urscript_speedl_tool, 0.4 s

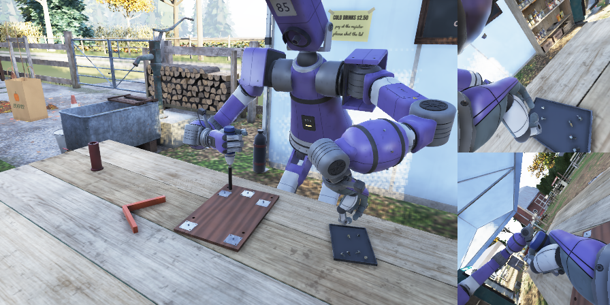R 66 298 925, 100 -5 -5, -5 -1 -100, 0, tips 35 64 102, 20 38 68, 6 37 67, -9 34 62. L 310 446 688, 0 100 1, -81 0 -59, 4, tips 18 -33 107, 18 -61 108, 6 -43 74, -10 -40 66. Base. Camera 498, 0 35 94, 100 0 0

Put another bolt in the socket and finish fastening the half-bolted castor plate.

speedl(in_tool([-0.011, 0.001, -0.002, 0.00, 0.00, 0.00]), a=5) # right
rq_move(255) # right
set_thumb([0.000, 0.000, 0.000]) # right
set_index([0.000, 0.000, 0.000]) # right
set_middle([-0.004, 0.000, 0.000]) # right
set_ring([0.000, 0.000, 0.000]) # right
speedl(in_tool([0.000, 0.000, 0.000, 0.00, 0.00, 0.00]), a=5) # left
rq_move(243) # left
set_thumb([0.000, 0.000, 0.000]) # left
set_index([0.000, 0.000, 0.000]) # left
set_middle([0.000, 0.000, 0.000]) # left
set_ring([0.000, 0.000, 0.000]) # left
set_base([0.000, 0.000, 0.000])
